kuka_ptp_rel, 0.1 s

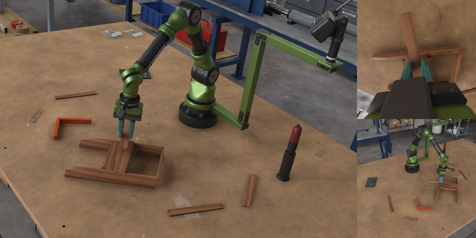R joints -9 26 2 103 -19 59 127, 416 70 853, 2 -3 -100, -77 64 -4, 25. Camera 1159 1131 1696, -59 -63 -51, -77 62 11

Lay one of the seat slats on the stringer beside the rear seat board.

PTP_REL {A1 -2.91, A2 2.02, A3 -0.17, A4 -3.38, A5 -0.77, A6 1.74, A7 3.10}
GRIP(0.3)
